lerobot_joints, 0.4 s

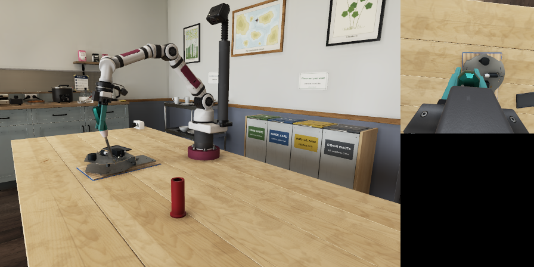R joints 1 36 74 -18 69 -20, 522 -7 209, 19 1 -98, 0 -100 -1, 31. Camera 809 1027 377, -60 -78 -19, -80 61 1
{"j1.pos": 0.9, "j2.pos": 35.9, "j3.pos": 74.1, "j4.pos": -18.3, "j5.pos": 68.7, "j6.pos": -20.1, "grip.pos": 39}

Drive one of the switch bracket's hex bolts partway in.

{"j1.pos": 1.0, "j2.pos": 35.4, "j3.pos": 76.4, "j4.pos": -17.6, "j5.pos": 66.5, "j6.pos": -19.4, "grip.pos": 0}
